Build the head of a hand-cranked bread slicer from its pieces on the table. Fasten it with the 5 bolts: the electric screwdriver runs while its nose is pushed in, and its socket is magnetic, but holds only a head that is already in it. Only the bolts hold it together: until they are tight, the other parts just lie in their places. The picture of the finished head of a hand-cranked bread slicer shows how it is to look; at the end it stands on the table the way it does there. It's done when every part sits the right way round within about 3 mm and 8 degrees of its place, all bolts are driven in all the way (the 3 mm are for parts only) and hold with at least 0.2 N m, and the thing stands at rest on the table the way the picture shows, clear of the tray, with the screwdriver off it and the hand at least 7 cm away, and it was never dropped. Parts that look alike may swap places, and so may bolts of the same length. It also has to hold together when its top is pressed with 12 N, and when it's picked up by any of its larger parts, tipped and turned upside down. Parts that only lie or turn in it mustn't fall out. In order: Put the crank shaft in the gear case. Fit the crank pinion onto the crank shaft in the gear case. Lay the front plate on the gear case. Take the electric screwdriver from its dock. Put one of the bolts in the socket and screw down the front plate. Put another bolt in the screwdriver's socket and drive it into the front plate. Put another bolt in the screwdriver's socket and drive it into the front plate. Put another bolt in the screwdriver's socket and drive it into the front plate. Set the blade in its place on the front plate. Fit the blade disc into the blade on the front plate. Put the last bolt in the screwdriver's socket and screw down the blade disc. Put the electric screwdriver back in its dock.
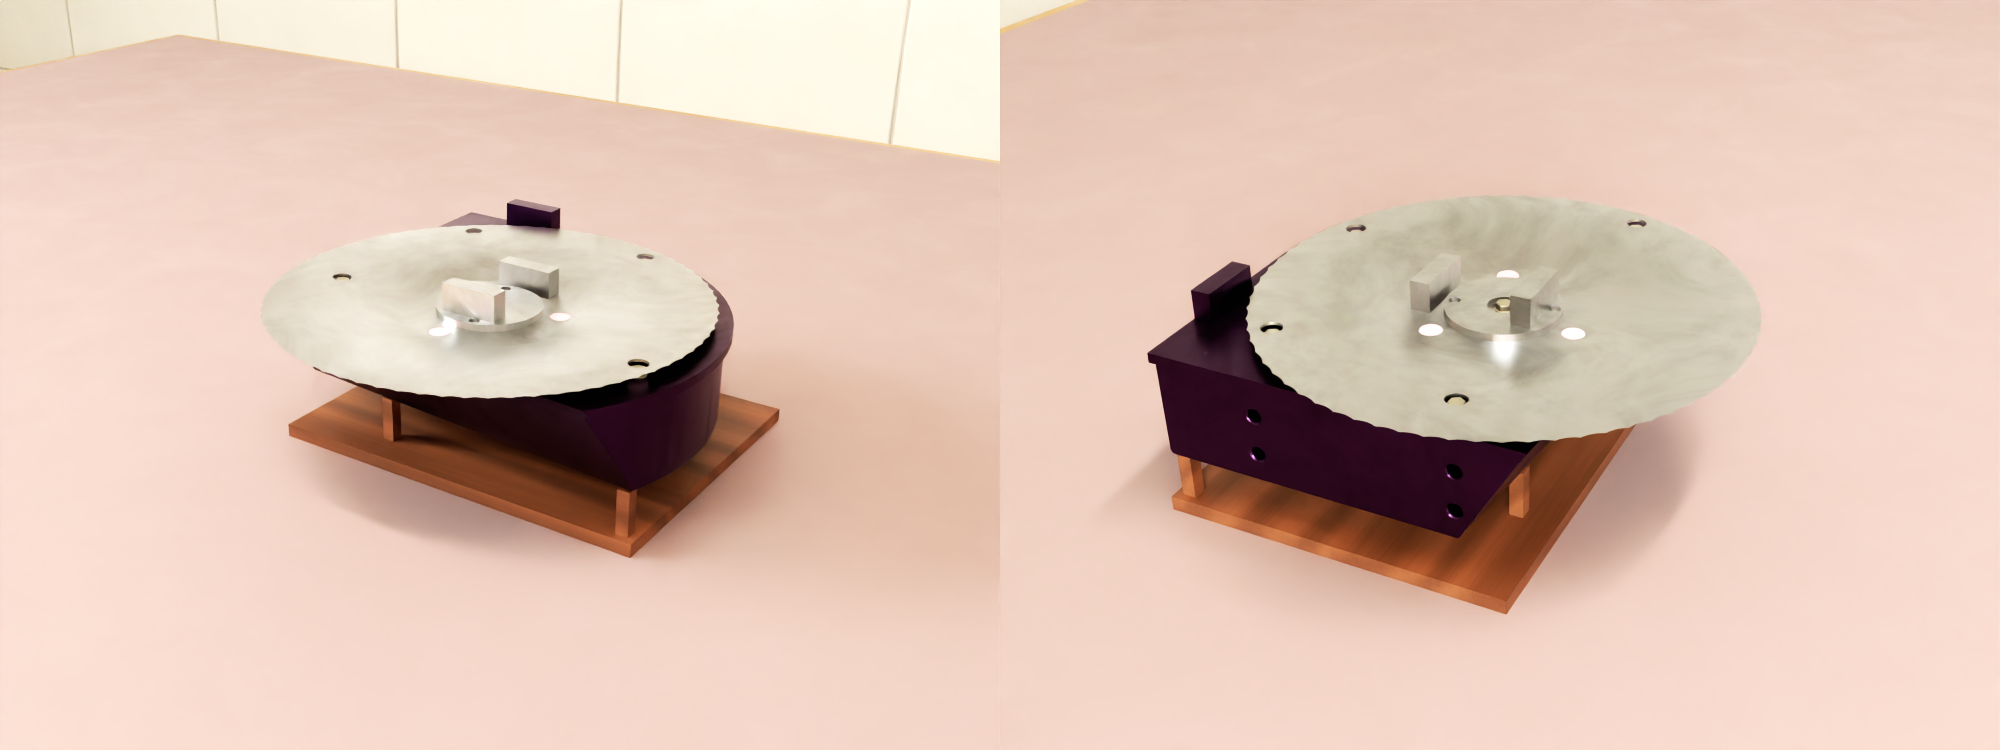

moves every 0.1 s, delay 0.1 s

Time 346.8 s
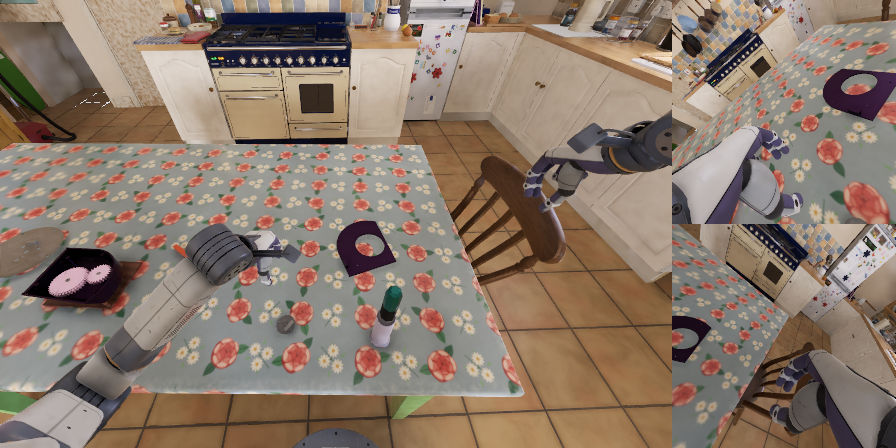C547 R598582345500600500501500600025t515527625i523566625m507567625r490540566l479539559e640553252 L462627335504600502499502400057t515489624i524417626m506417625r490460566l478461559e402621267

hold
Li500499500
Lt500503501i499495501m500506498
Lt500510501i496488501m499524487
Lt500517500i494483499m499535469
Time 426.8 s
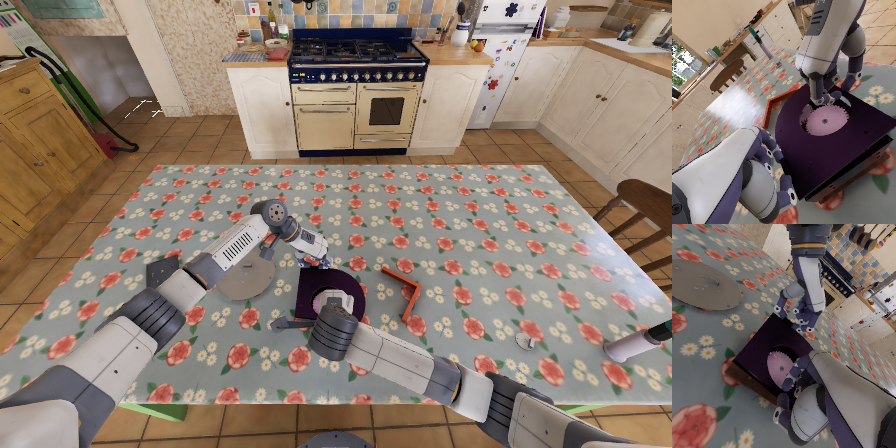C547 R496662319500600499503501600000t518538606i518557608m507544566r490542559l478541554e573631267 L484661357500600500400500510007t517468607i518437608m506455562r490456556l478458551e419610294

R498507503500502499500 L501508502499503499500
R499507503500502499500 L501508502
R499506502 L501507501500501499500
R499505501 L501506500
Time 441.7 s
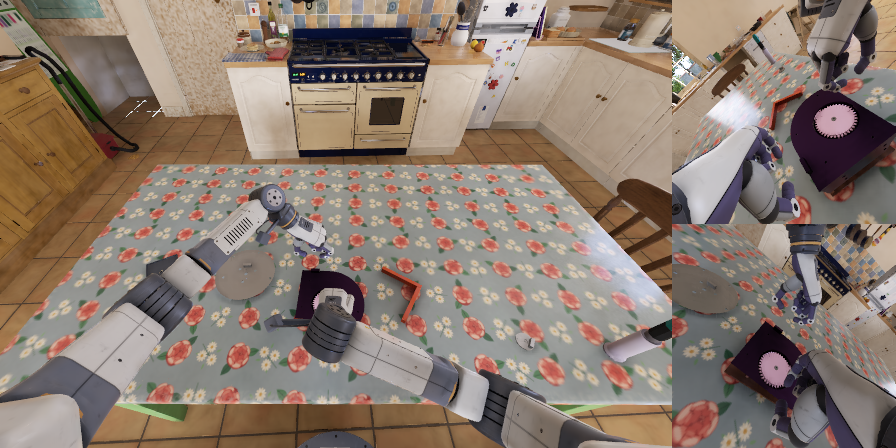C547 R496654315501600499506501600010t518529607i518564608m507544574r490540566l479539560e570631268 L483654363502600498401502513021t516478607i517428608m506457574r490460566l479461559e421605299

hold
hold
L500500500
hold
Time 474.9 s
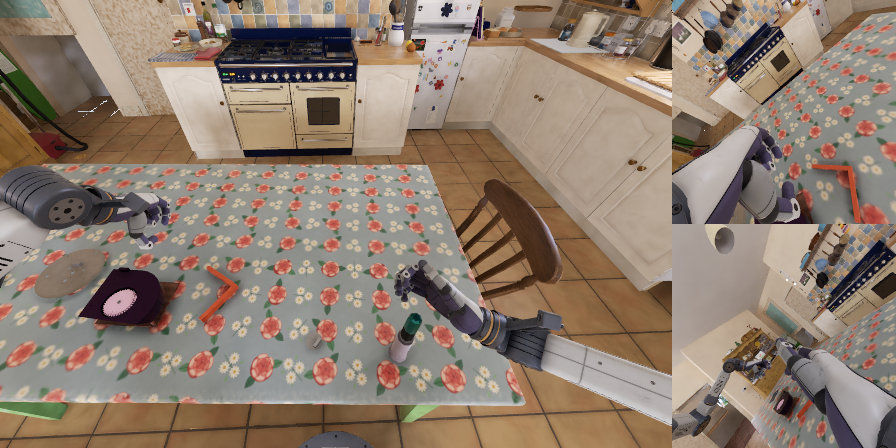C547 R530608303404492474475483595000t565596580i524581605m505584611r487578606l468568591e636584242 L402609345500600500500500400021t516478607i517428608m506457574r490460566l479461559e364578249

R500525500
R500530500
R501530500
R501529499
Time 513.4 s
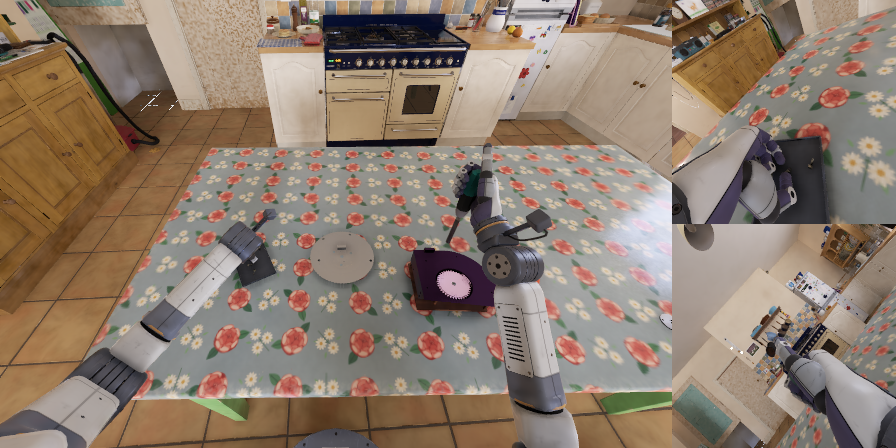C547 R559580365426485565567482572000t566595579i522544577m505542574r489538571l472542570e581634245 L433658365510598514582500443004t518467606i518439608m507457574r490460566l479461559e406620272

hold
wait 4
L500501500
L500503500
L500504500
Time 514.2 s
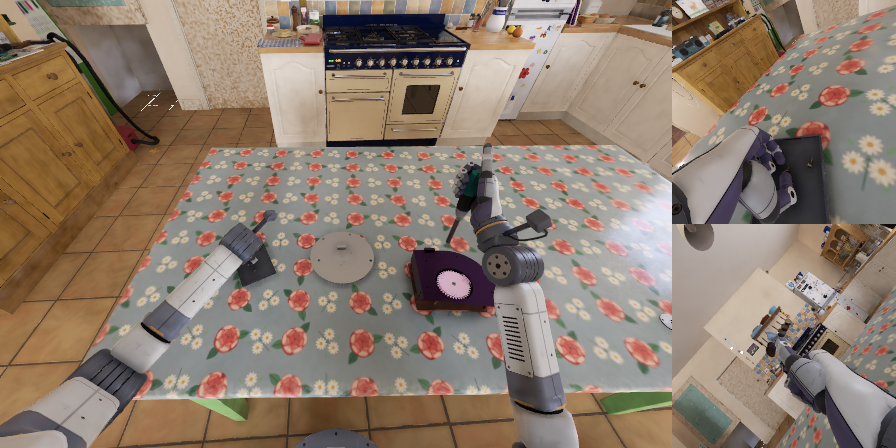C547 R559580365426485565567482572000t566595579i522544577m505542574r489538571l472542570e581635245 L434659365510598514582500443004t518467606i518439608m507457574r490460566l479461559e406621272

L500505500
hold
L500504500
Lt500497499i500502499m500500499r500500499l500500499
Lt500495498i500505498m500500497r500500497l500500497
Lt500495498i501505498l501500497
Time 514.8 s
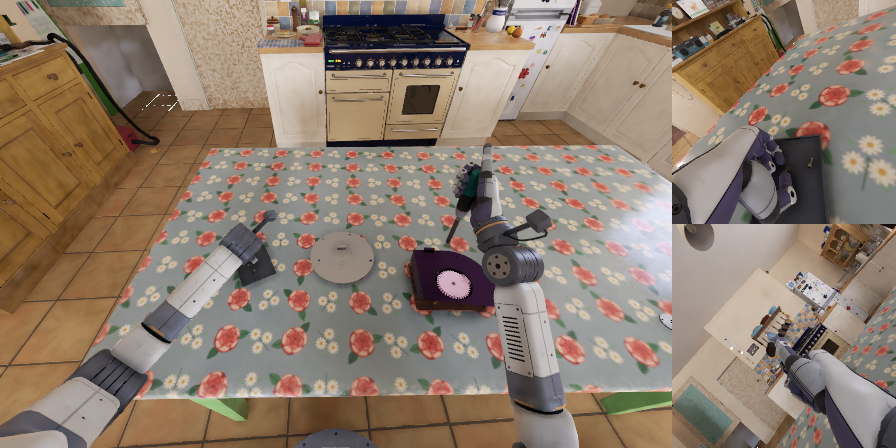C547 R559580365426485565567482572000t566595579i522544577m505542574r489538571l472542570e581635246 L433659365510598515582500443002t518466605i518440607m507457574r490460566l479461559e406621272

Lt500496499m500500497r500500497
L500503499i500502500m500500497r500500497l501499497
Lm500500497
L500503499t500499501i500501501m500500497r500500497
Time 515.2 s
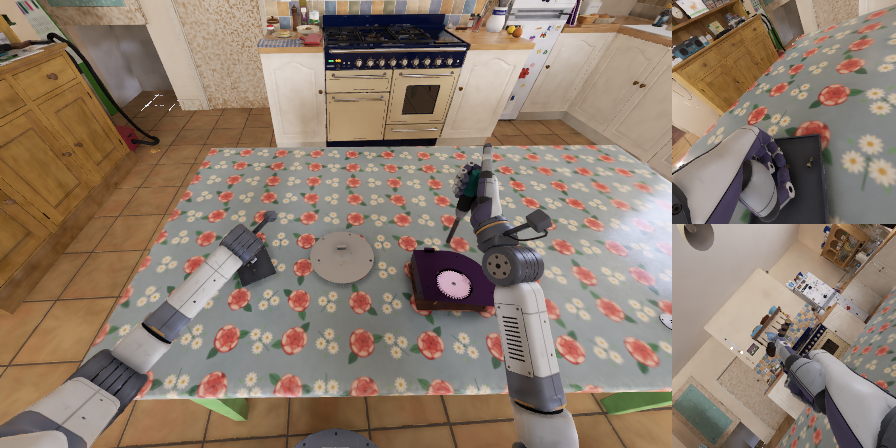C547 R559580365426485565567482572000t566595579i522544577m505542574r489538571l472542570e581635246 L433660365510598514582500443000t518461603i519444605m507457570r490460562l480461555e407621272

Lt500498501i500502501m500500497r500500497l500500498
L500504500m500500497
Lt500498500i500502500m500500497r500499497l500500498
Lt500497500i500502500m500500497l500499499
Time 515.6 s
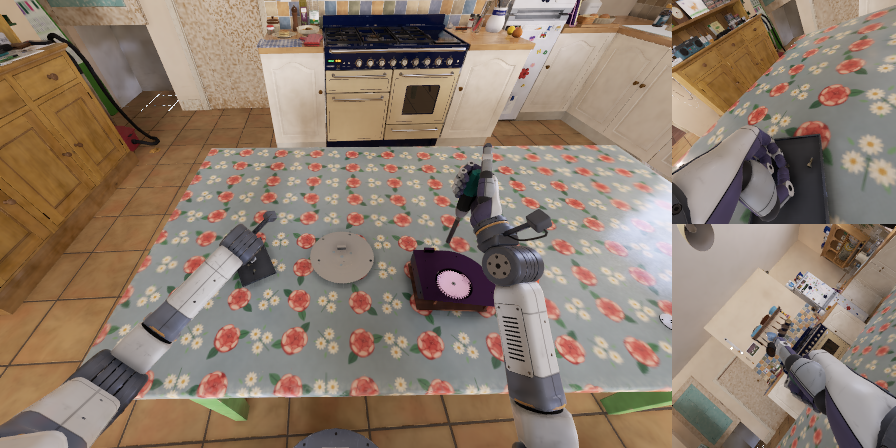C547 R559580365426485565567482572000t566595579i522544577m505542574r489538571l472542570e581635246 L433660365510598515582500443000t518460604i519445605m507457566r491460559l479460553e406621272

Lm500499498
Lr499499499
Li500503499m500499499l499499499
Lm500499499r499499499
Lr500499499
Le544529481
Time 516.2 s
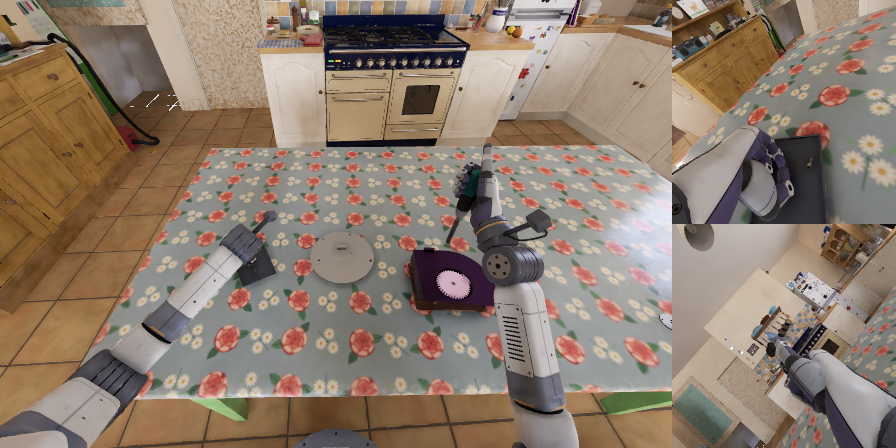C547 R559580365426485565567482572000t566595579i522544577m505542574r489538571l472542570e581635246 L433660365510598515582500443000t518459604i519445606m507456563r490458557l478459551e406621272

Lt500496499r500499499
L499501497i501504498
L499496499i501504499
L499489499t500499500i500502500m500500501r500500501l501500501
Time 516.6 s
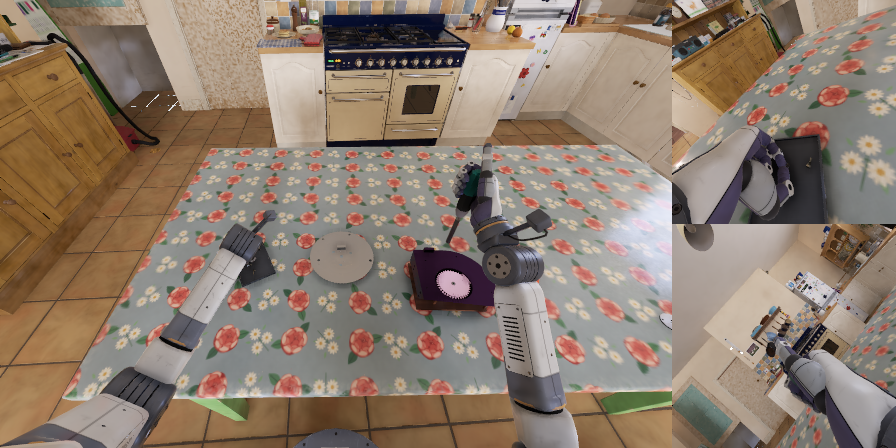C547 R559580365426485565567482572000t566595579i522544577m505542574r489538571l472542570e580635246 L433659365510598514582500443000t518459605i519445606m507455563r490457556l478459551e417628268

L500484500m500501502r500500502l501500502
L501489500t500497499i500503499m500501503
Lt500496498i501504498m500500502
L500499500t500495498i501505498m500499500
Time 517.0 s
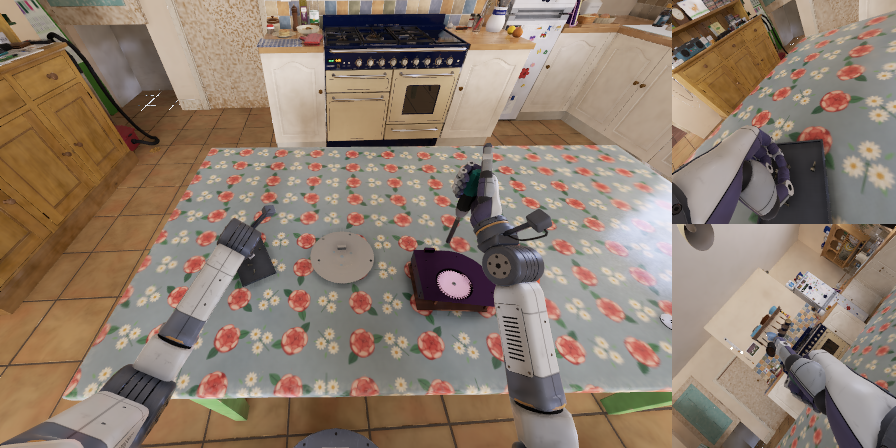C547 R559580365426485565567482572000t566595579i522544577m505542574r489538571l472542570e581635246 L434655365510598514582500443000t518459605i519446607m507456564r490457558l479459552e417627269

Lt501495497i501506497r500500499l500500499
Lt501494497m500500498
L500500500r500500498
hold
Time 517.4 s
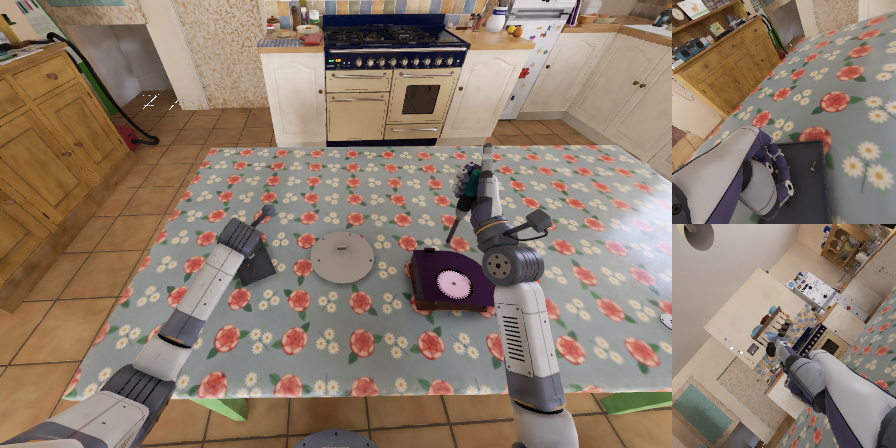C547 R559580365426485565567482572000t566595579i522544577m505542574r489538571l472542570e581635245 L434655365510598514582500443000t518459605i519446607m507455564r490457557l478459552e418627268

hold
Lm500499499
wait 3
R493496498500498500500 L501494499501501500500
R483489495500494500500 L502486498502501499500
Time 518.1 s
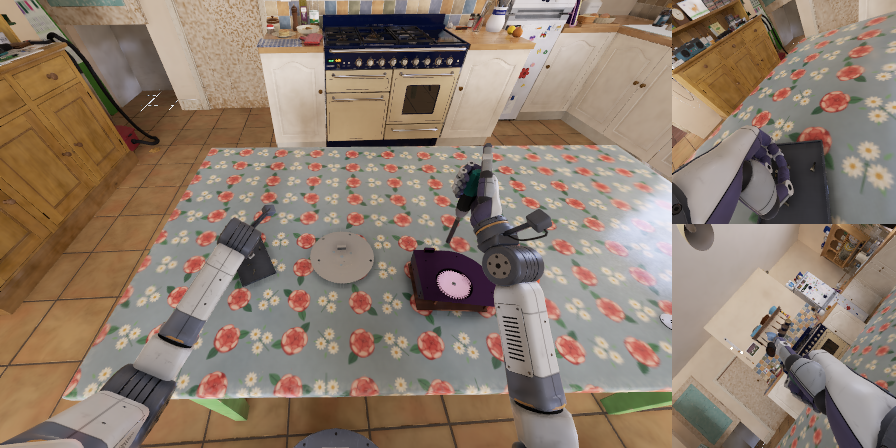C547 R559580365426485565567482572000t566595579i522544577m505542574r489538571l472542570e581635245 L434655365510598514582500443000t518459606i519446607m507455562r490457556l478459551e417627269

R472483492500490499500 L506481496505502496500
R466481490499488499500 L513481494509505492500
R462480488499487499500 L518483492512507490500
R462480488500486499500 L520485491514508489500
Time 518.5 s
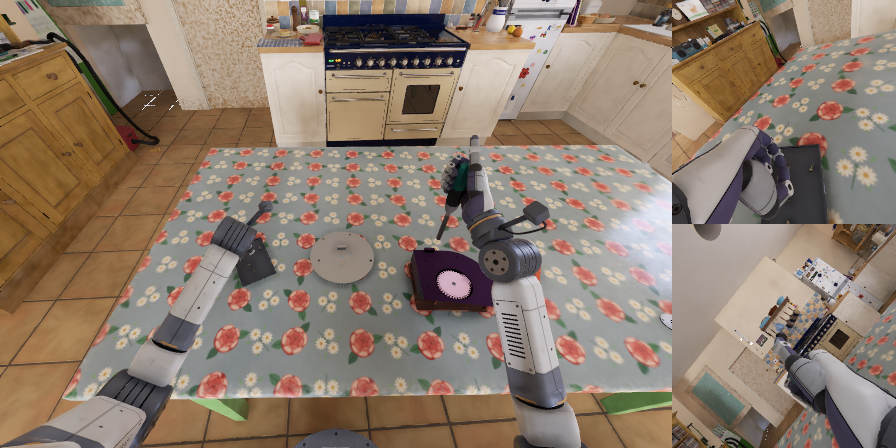C547 R548575362418485555557482580000t566595579i522544577m505542574r489538571l472542570e583634248 L437648364517596521580500439000t518459606i519446607m507455562r490457556l478459551e416628266

R462480488500486499500 L520486491514508487500e491505473
R464480489500486500500 L520488491514508487500
R462478488500486500500 L519489492514508487500
R460478488500486499500 L520491492513508486500
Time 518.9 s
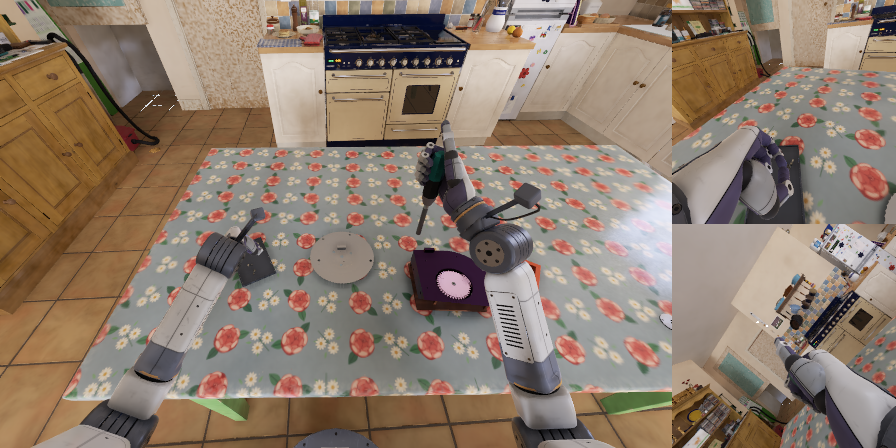C547 R532566356409485538540482590000t566595579i522544577m505542574r489538571l472542570e584631255 L446641361536586537572500431000t518459606i519446607m507455562r490457556l478459551e414631255

R460478489500486499500 L520490492513508485500
R462478490500486499500 L519488492512508485500
R462477489500486499500 L520488492512509485500
R463477488500487500500 L521488492512509485500
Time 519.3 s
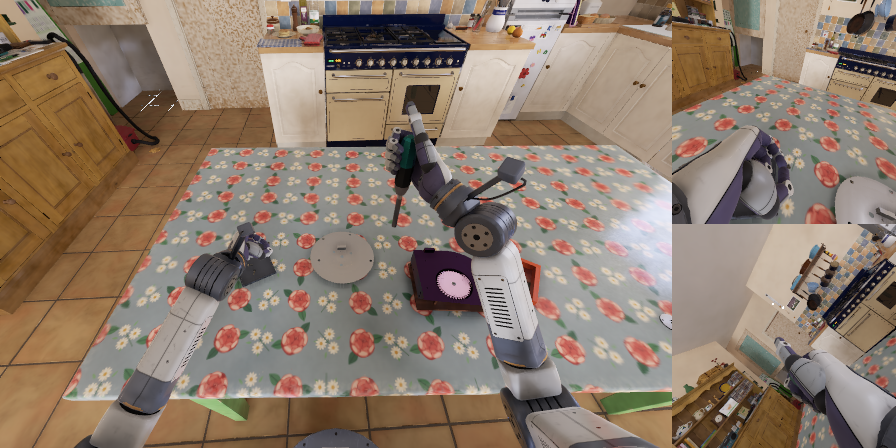C547 R515557351403485519521482596000t566595579i522544577m505542574r489538571l472542570e583628267 L456636358557569546563499423000t518459606i519446607m507455562r490457556l478459551e413632244

R462477488500487500500 L522489492511508484500
R461476489500486499500 L522488492510508483500
R462476490500486499500 L521489493510508483500
R462478490500486499500 L519490493510508484500
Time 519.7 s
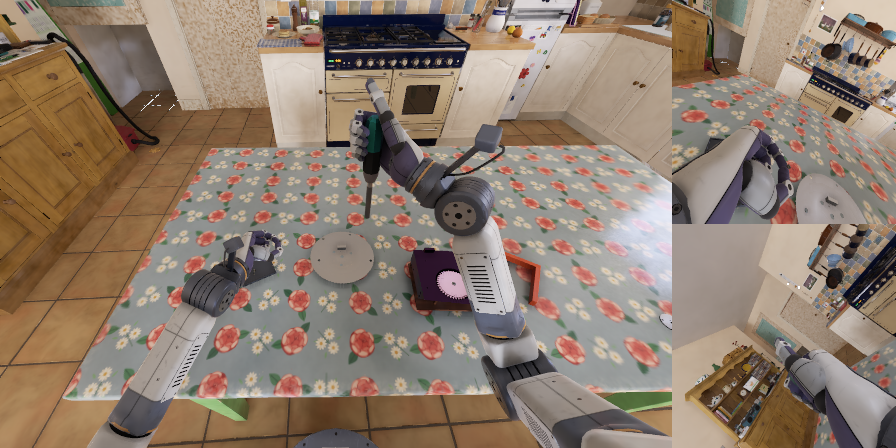C547 R498547345401485499502482598000t566595579i522544577m505542574r489538571l472542570e577624279 L466630355575546547553499415000t518459605i519446607m507455562r490457556l478459551e412632238

R462480489500487499500e493480529 L519490493509508484500
R462480488500487500500e496476530 L521490492508508483500
R467482490500489500500e497477527 L523490492508509482500
R475486494500492499500e500479521 L523489493508509482500
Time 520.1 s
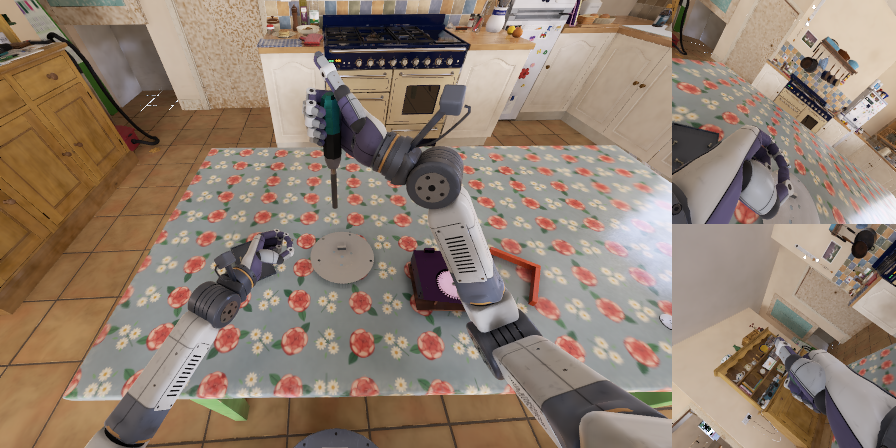C547 R482539340403485479482482597000t566595579i522544577m505542574r489538571l472542570e573615292 L475625352589520542543499410000t518459605i519446607m507455562r490457556l478459551e409631235

R485491497500495499500e503484514 L524490495507508483500
R495496499 L524491495506508483500
L523491497505507486500
L519490500503504491500
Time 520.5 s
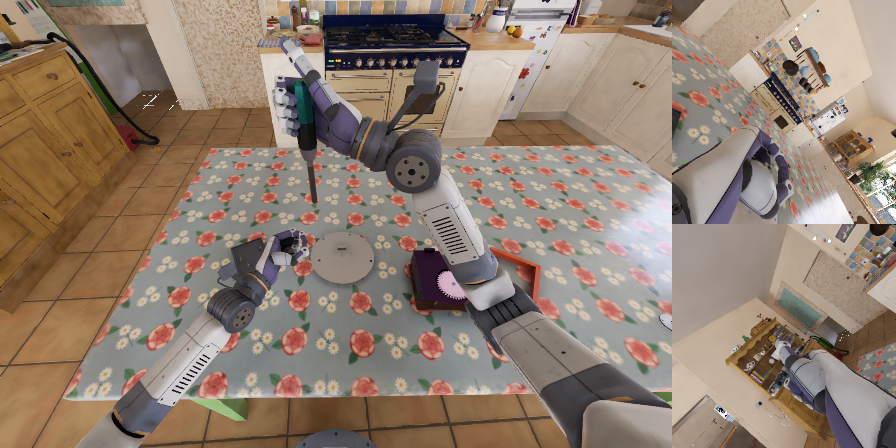C547 R475535338405485471474482595000t566595579i522544577m505542574r489538571l472542570e573609298 L486620349595492531531499405000t518458605i519446607m507455562r490457556l478459551e404629241

R500500499501500500500 L517490501501502495500
L514491502
L510493502
hold
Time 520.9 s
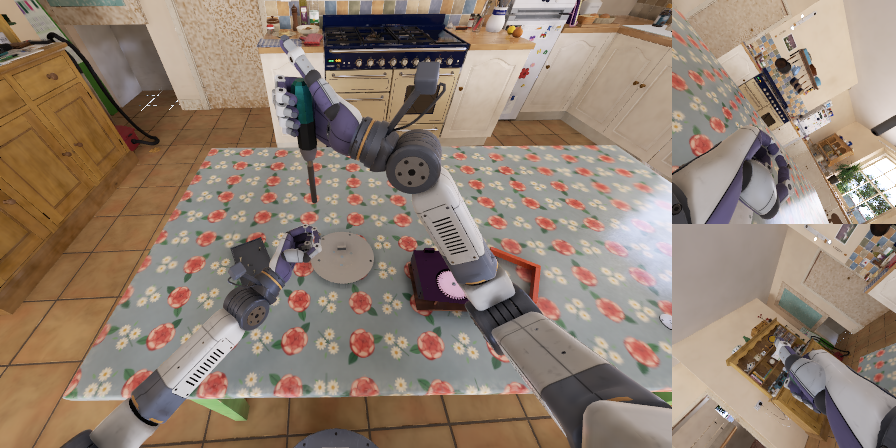C547 R475535337405485471474482595000t566595579i522544577m505542574r489538571l472542570e573609298 L493615349595483527527499404000t518458605i519446607m507455562r490457556l478459551e408630245

hold
hold
R500499500
L500500500
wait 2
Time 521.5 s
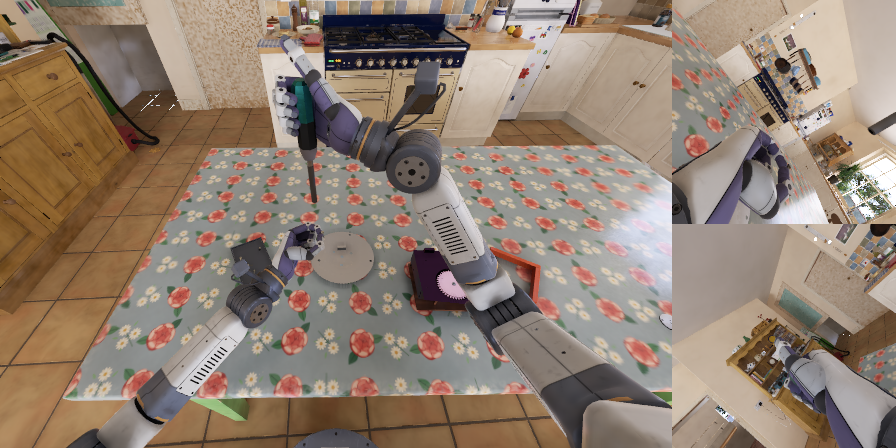C547 R475535338405485471474482595000t566595579i522544577m505542574r489538571l472542570e573609298 L494614349595483527527499404000t518458605i519446607m507455562r490457556l478459551e409630246

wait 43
Li501506496
hold
hold
hold
hold
hold
hold
hold
hold
hold
hold
hold
hold
hold
hold
hold
hold
hold
hold
hold
hold
hold
Lt500495497
hold
hold
hold
hold
hold
hold
hold
hold
hold
hold
hold
R501507502500499500500 L501500500500502500500
R504517505500496500500 L501500499500504500500
R506529508500493501500 L500499500501505500500
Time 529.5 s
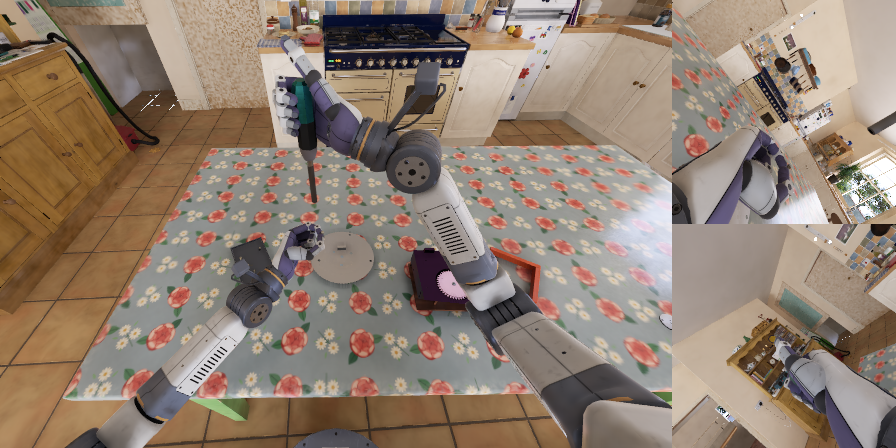C547 R475536338406485471474482595000t567595579i522544577m505542574r489538571l472542570e573610298 L494614349595483526526499404000t518459605i519446607m507455562r490457556l478459551e408630247

R509538511500491501500 L501500500500505500500
R509539509500492501500 L500500501500504500500
R507534506500494501500 L500500500
R504527502
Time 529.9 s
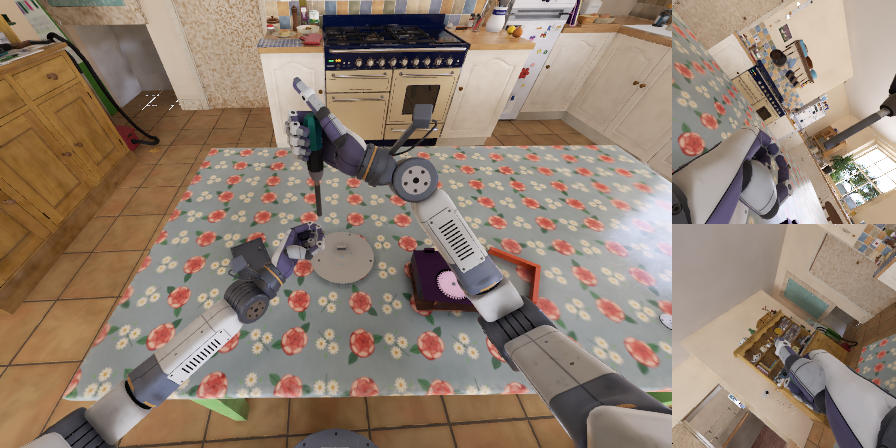C547 R478550341410483461464482591000t566595579i522544577m505542574r489538571l472542570e578614292 L494614349597483520520500402000t518459605i519446607m507455562r490457556l478459551e402625252

R501522500
R500514499
R500506499
hold
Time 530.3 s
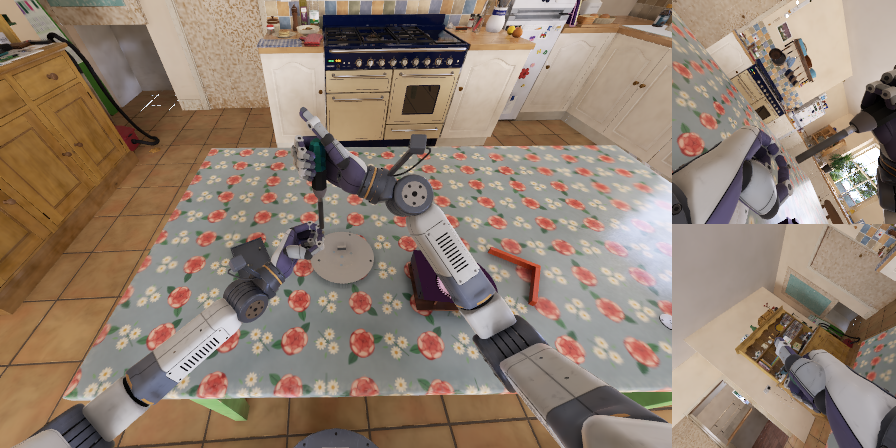C547 R479560342411482459462482591000t566595579i522544577m505542574r489538571l472542570e576619287 L494614349597483519520500402000t518459605i519446607m507455562r490457556l478459551e401625253

hold
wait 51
L500499500500501500500
L499497499500502500500
L498495499500503500500
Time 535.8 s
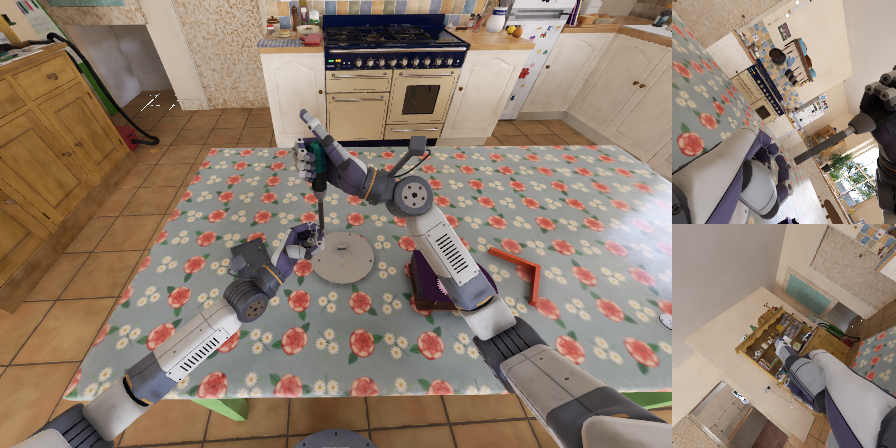C547 R479560342411482459462482591000t566595579i522544577m505542574r489538571l472542570e576619286 L494614349597483519519500402000t518459605i519446607m507455562r490457556l478459551e401625253

hold
hold
L500500500
hold
hold
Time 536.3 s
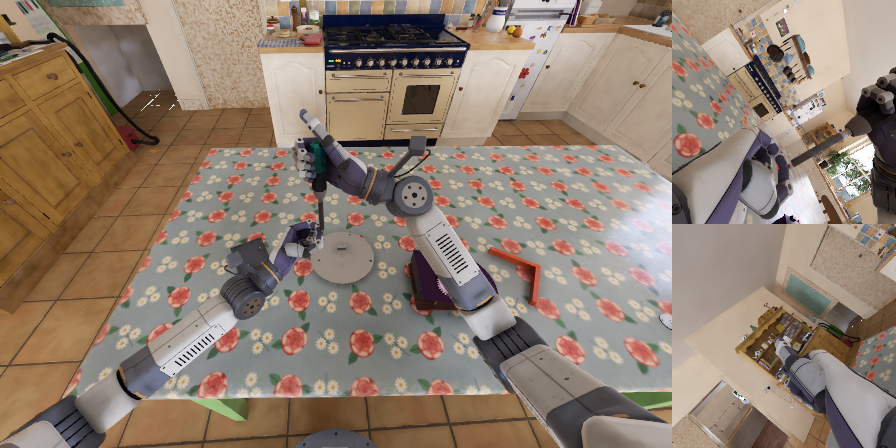C547 R479560342411482459462482591000t566595579i522544577m505542574r489538571l472542570e576619286 L494613349597483516516500401000t518459605i519446607m507455562r490457556l478459551e398622255

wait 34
Lt500495498
hold
hold
hold
hold
hold
hold
hold
hold
hold
hold
hold
hold
hold
hold
hold
L500499500500499500500
L500497500500498500500
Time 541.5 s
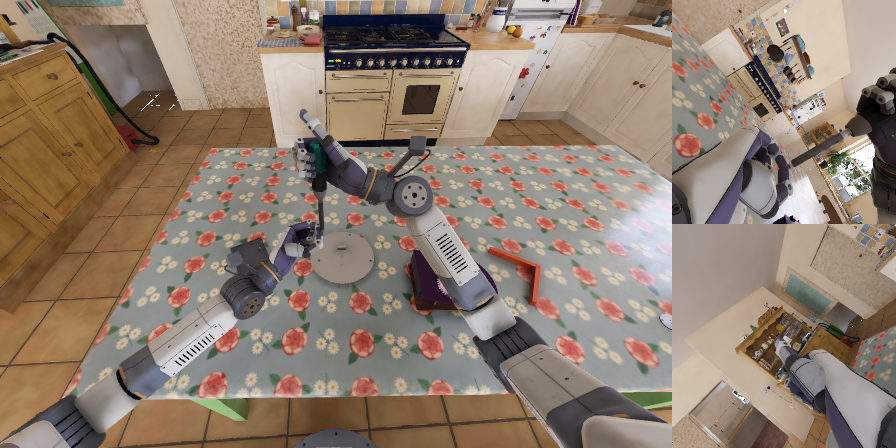C547 R479560342411482459462482591000t566595579i522544577m505542574r489538571l472542570e576619286 L494613349597483516517500401000t518458606i519446607m507455562r490457556l478459551e398622255

L501497500
hold
L500498500
hold
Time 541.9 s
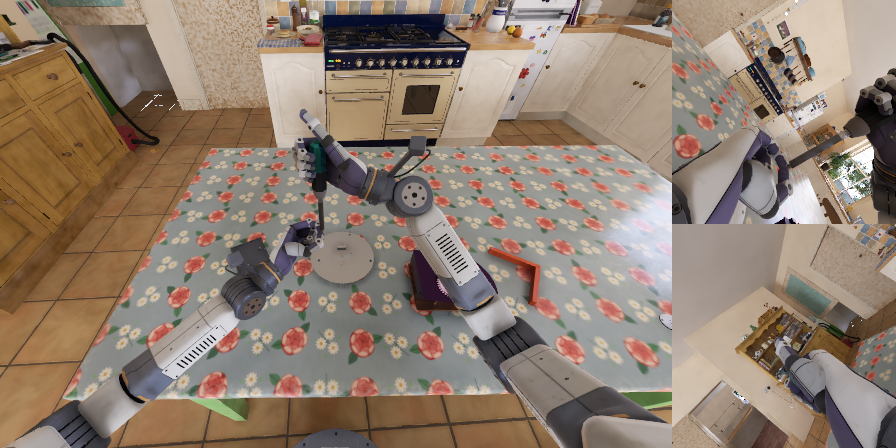C547 R479560342411482459462482591000t566595579i522544577m505542574r489538571l472542570e576619286 L494612349597483518518500402000t518458606i519446607m507455562r490457556l478459551e400624254

hold
L500499499
L500498499
hold
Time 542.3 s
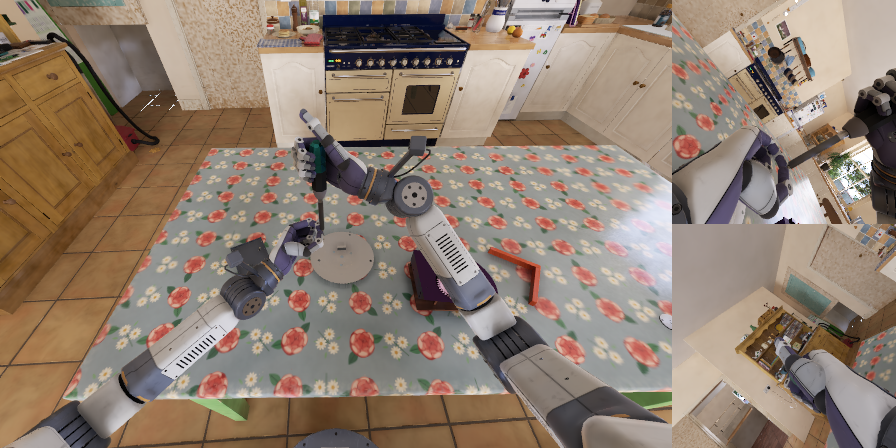C547 R479560342411482459462482591000t566595579i522544577m505542574r489538571l472542570e576619286 L494612349597483518518500402000t518458606i519446607m507455562r490457556l478459551e400624254

hold
hold
hold
hold
hold
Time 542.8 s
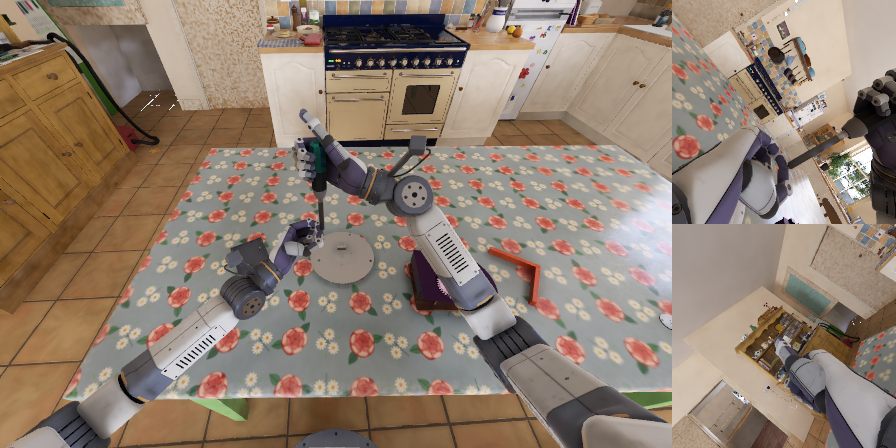C547 R479560342411483459462482591000t566595579i522544577m505542574r489538571l472542570e576619287 L494611349597483518518500402000t517458606i519446607m507455562r490457556l478459551e400624253

hold
hold
hold
Lt502495498
hold
hold
Lt501495497
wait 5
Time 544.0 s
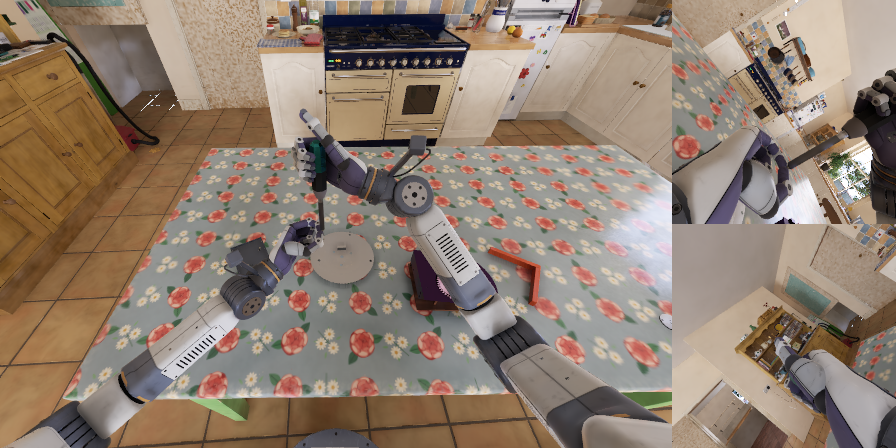C547 R479560342411483459462482591000t566595579i522544577m505542574r489538571l472542570e576619287 L494611349597483518518500402000t517458606i519446607m507455562r490457556l478459551e400624253

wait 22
L500500500
L500502500
L500504500
L500506500
hold
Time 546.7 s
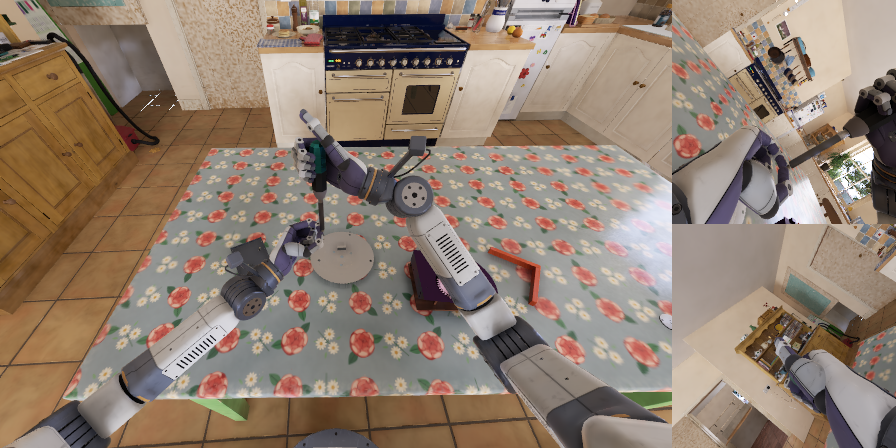C547 R479560342411483459462482591000t566595579i522544577m505542574r489538571l472542570e576619286 L494612349597483518518500402000t517458606i519446607m507455562r490457556l478459551e400624254

L500502500
Lt502495498
hold
hold
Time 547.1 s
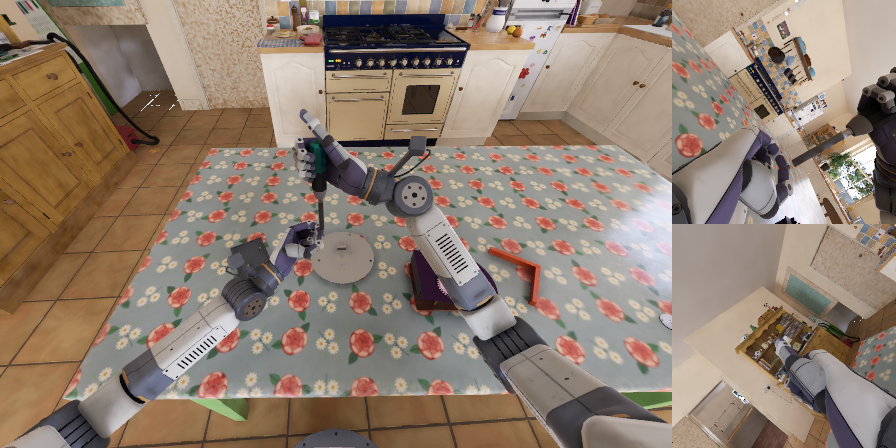C547 R480560342411482459462482591000t566595579i522544577m505542574r489538571l472542570e576619286 L494613349597483518518500402000t518459606i519446607m507455562r490457556l478459551e400624254

Lt501495497
hold
hold
hold
hold
hold
hold
hold
hold
Lt500494496
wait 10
Li501506497
hold
hold
hold
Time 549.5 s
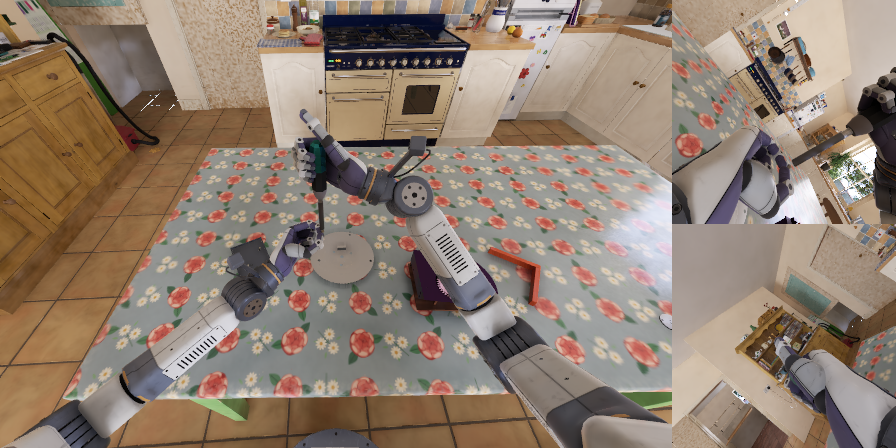C547 R479560342411482459462482591000t566595579i522544577m505542574r489538571l472542570e576619286 L494613349597483518518500402000t519459606i519446607m507455562r490457556l478459551e400624254

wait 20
Lt499494496
hold
hold
Lt500494496
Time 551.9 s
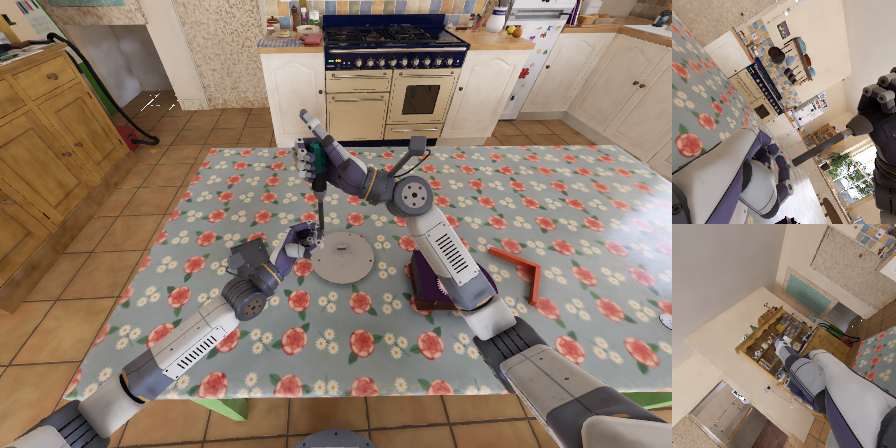C547 R479560342411482459462482591000t566595579i522544577m505542574r489538571l472542570e576619286 L494613349597483518518500402000t518459606i519446607m507455562r490457556l478459551e400624254

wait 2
L499499500
L499497501
L499495501
L500496500
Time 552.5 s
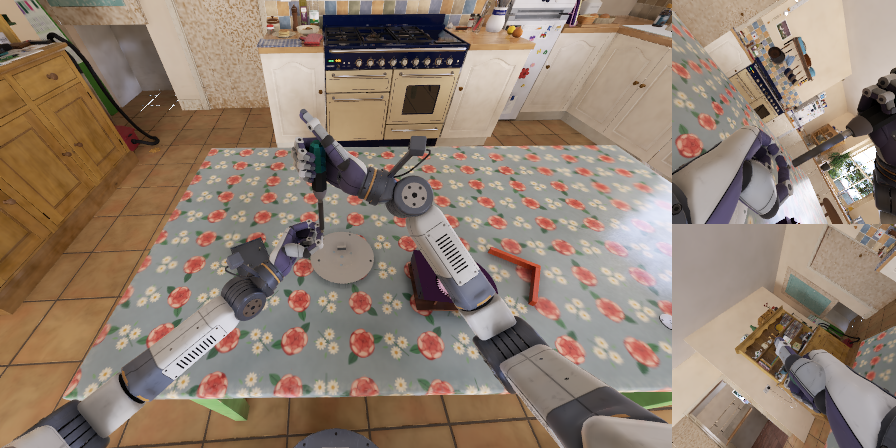C547 R480560342411482459462482591000t566595579i522544577m505542574r489538571l472542570e576619286 L494613349597483518518500402000t518459606i519446607m507455562r490457556l478459551e399624254

hold
L500499499
L500498499
hold
